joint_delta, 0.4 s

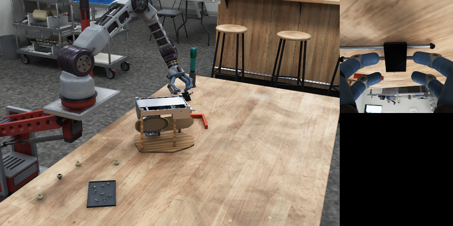R joints -71 52 94 -48 54 48, 621 494 39, 53 -31 -79, 51 86 0, 49, tips 18 -33 132, 18 32 132, -18 33 132, -18 -33 132. Torso joints 380. Base. Camera 1390 -1455 825, -36 84 -40, 91 41 2

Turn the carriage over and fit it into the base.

R502503499497501502501t500500500i500500500m500500500r500500500
